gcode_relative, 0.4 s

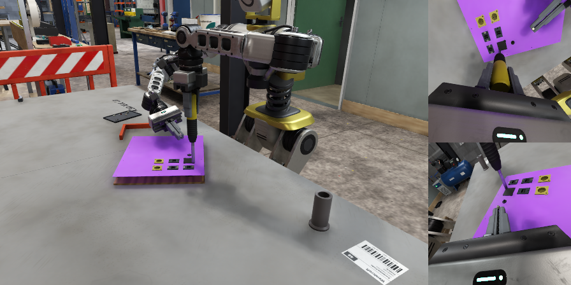R 374 -6 76, -7 93 -36, 98 0 -21, 2. L 395 124 199, 0 0 -100, -86 -50 0, 30. Base. Camera 836 921 485, -50 -77 -39, -84 55 0

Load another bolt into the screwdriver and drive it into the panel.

T1 G91 G1 X-0.3 Y0.1 Z0.2 A0.0 B0.0 C0.0 S0.3
T2 G91 G1 X-0.4 Y-1.7 Z16.8 A0.0 B0.0 C0.0 S20.5
